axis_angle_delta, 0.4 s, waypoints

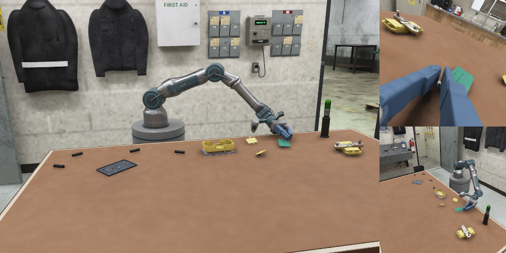R 84 809 27, 72 63 -29, 67 -74 7, 6. Base. Camera 1705 894 550, -89 -35 -28, -36 93 -2

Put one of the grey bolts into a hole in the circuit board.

rotation: -0.11 0.99 0.03 0.6; gripper: 2.1
base: 0.0 -0.1 0.0
